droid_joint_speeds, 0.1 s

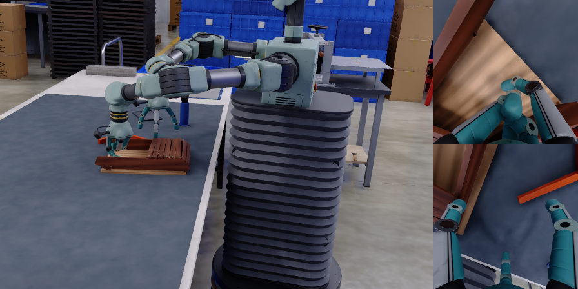R joints 95 -7 -107 70 -106 90 -58, 502 110 62, 0 0 -100, 27 -96 0, 142, tips 0 -81 147, 71 41 147, -71 41 147. L joints 91 45 -111 80 -109 82 11, 560 334 7, 1 -1 -100, 100 1 1, 12, tips 0 -1 135, -19 11 55, 14 14 79. Torso joints 277. Base. Camera -126 1845 652, 21 -92 -33, -97 -24 5

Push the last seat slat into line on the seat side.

[0.00, -0.04, 0.00, -0.03, 0.00, 0.01, 0.01, 0.00, 0.000, 0.000, 0.000, 0.000, 0.000, 0.000, 0.000, 0.000, 0.000, 0.00, 0.00, 0.00, 0.00, 0.00, 0.00, 0.00, 1.00, 0.000, 0.000, 0.000, 0.000, 0.000, 0.000, 0.000, 0.000, 0.000, 0.000, 0.000, 0.000, 0.00]
